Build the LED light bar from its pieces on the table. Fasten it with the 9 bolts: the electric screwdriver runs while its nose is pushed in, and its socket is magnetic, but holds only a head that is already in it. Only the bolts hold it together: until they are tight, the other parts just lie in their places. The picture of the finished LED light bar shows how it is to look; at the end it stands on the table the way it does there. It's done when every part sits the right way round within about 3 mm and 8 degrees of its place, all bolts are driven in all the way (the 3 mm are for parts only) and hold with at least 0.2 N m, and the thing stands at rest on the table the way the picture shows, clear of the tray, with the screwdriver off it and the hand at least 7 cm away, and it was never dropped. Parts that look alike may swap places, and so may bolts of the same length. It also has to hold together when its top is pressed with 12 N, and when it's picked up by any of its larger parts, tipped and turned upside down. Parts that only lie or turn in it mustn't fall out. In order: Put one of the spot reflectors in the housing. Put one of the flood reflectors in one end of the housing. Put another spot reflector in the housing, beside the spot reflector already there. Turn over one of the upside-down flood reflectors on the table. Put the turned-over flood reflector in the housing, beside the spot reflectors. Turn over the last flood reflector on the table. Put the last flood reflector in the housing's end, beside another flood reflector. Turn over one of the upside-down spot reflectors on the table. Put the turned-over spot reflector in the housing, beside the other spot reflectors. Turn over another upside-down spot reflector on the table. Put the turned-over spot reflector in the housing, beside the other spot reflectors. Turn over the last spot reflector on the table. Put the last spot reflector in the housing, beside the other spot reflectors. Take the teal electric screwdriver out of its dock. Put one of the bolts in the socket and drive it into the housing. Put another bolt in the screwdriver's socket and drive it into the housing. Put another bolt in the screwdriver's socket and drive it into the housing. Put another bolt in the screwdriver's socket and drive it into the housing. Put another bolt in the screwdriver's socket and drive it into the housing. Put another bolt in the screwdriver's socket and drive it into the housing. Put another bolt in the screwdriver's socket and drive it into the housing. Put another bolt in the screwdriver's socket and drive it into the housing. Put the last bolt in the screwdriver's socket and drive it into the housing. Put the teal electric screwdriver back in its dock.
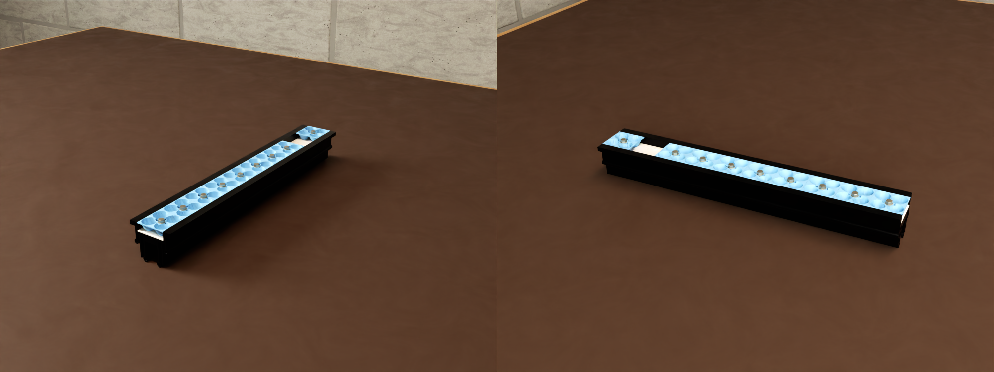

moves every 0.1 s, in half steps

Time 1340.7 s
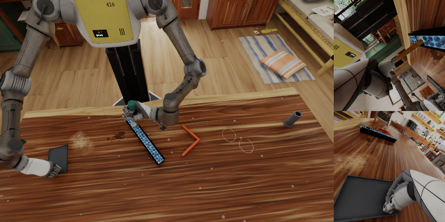C556 R356718308494599509598507480000t518543622i520555623m507547574r489544565e319648389 L443672354411502455545496411000t522436615i522459572m506460572r490463566e537669431

Rt500504499m500501498 Lm501490492r499492494
Rt500504499r500501499
Re516514499
hold
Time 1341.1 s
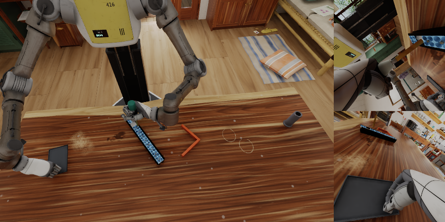C556 R356718308495599509598507480000t519544622i520555623m507548572r489545564e320649390 L443672354411502455545496411000t522436615i522459573m506460572r490463566e537669431

Lm500490492
R501498502
R501492502
R501486502
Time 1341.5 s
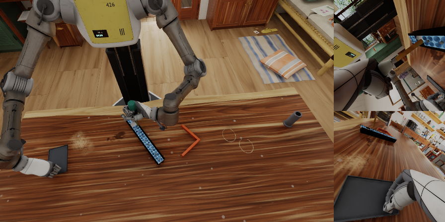C556 R356717308494599510598507480000t519544622i520556623m507548572r489545564e320650390 L443672354411502455545497411000t522436615i522459573m506460572r490463566e537669431

R501482502t500504498 Li500494489
R501486504t500504498 Lm499490491
Rt500504498 Lr499493493
R501496502
hold
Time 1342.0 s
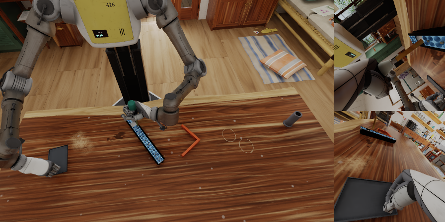C556 R356715308494599509598507480000t519544622i520555623m507548572r489545564e319649390 L443672354411502455545496411000t522436615i522459572m506460572r490463566e537669431

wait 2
Rt500504498 Lm500490492
Rt500504498
Rt500504498
Rt500504498
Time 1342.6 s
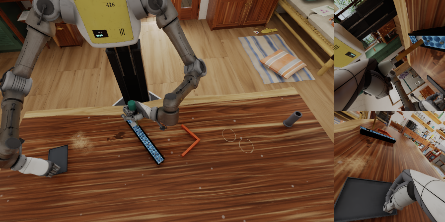C556 R356715308494599510598507480000t519544622i520555623m507548572r489545564e320649390 L443672354411502455545496411000t522436615i522459572m506460572r490463566e537669431

Rt500504498
Rt500504498
Rt500504498
Rt500504498
Rt500504498
Rt500504498
Rt500504498
Rt500504498
Rt500504498 Li500494490
Rt500504498 Lm501490492
Rt500504498
Rt500504498
Rt500504498
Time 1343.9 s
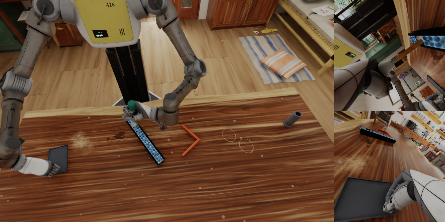C556 R356715308494599510598507480000t519544622i520555623m507548572r489545564e320649390 L443672354411502455545496411000t522436615i521459573m506460572r490463566e537669431

Rt500504498i501497499
Rt500504498 Lm500490492r500492493
Rt500504498
Rt500504498
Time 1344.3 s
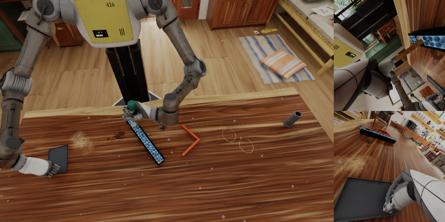C556 R356715308494599509598507480000t519544622i520555624m507548572r489545564e320649390 L443672354411502455545496411000t522436615i521459573m506460572r490463566e537669431

Rt500504499
Rt500504499
Rt500504499
Rt500504498 Lm499490492
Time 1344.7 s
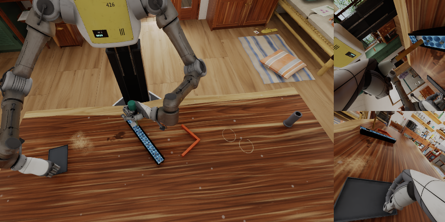C556 R356715308494599509598507480000t519544622i520555624m507548572r489545564e320649390 L443672354411502455545496411000t522436615i521459573m506460572r490463566e537669431

Rt500504498 Li501494490
R502496506498498501500t500504498
R504494507496496499500t500504498
R510494512492494501500t500504499
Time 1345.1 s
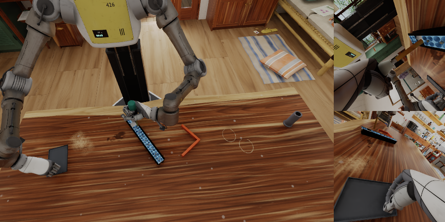C556 R357715309494600507598507482000t519544622i520556624m507548572r489545564e319649391 L443672354411502455545497411000t522436615i522459573m506460572r490463566e537669431

R516492518488492502500t500504499
R518492524486488502500
R521490525484486501500t500503498
R521492525483486499500t500503498 Lr499492493
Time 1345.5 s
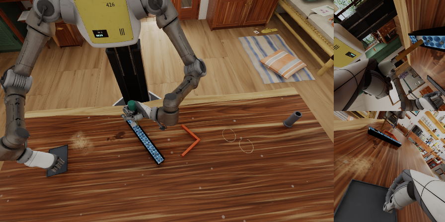C556 R361713313493600496599507490000t519544622i520555624m507548572r489545564e315651396 L443672354411502455545496411000t522436615i522459573m506460572r490463566e537669431

R521492525485488499500t500503498 Lm500490491
R520492523485488499500
R520492523483486499500t500504499
R520492523483486499500t500504499
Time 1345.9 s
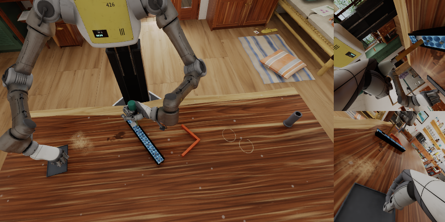C556 R365712316494598483600505498000t519544622i520555624m507548572r489545564e312654402 L443672354411502455545497411000t522436615i522459572m506460572r490463566e537669431

R518492524485488499500t500504499
R517492522485488499500
R517492522485486499500
R518494524483486499500
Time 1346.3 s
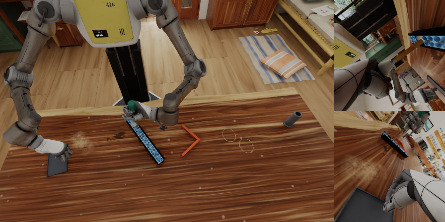C556 R369711320497596472600505507000t519544622i520555624m507548572r489545564e309656408 L443672354411502455545497411000t522436615i522459572m506460572r490463566e537669431

R518492524482488497500
R518492524484488497500 Li500494489
R518492524484488497500
R520494523484486497500
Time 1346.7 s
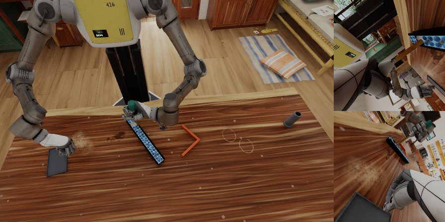C556 R373709324502592460599504516000t519544622i520555624m507548572r489545564e307657413 L443672354411502455545496411000t522436615i522459572m506460572r490463566e537669431

R519492521484486495500
R520492523484486495500 Lm501490492
R521490525484488495500
R519490526484488495500
